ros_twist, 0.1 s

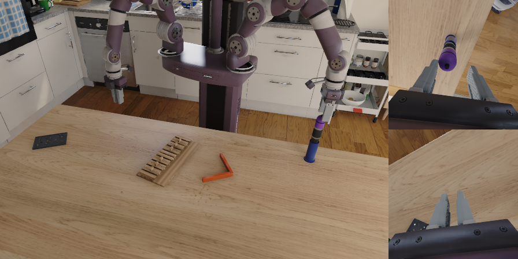R 371 -288 170, 1 0 -100, 0 100 0, 18. L 129 587 232, 0 0 -100, -94 -35 -1, 58. Base. Camera 1260 636 876, -71 -40 -58, -50 87 0

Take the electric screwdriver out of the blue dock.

right_twist: {linear: {x: 0.000, y: 0.000, z: 0.000}, angular: {x: 0.00, y: 0.00, z: 0.00}}
right_gripper: {position: 0.018}
left_twist: {linear: {x: 0.032, y: -0.008, z: -0.010}, angular: {x: 0.00, y: 0.00, z: 0.00}}
left_gripper: {position: 0.058}
cmd_vel: {linear: {x: 0.000, y: 0.000}, angular: {z: 0.00}}
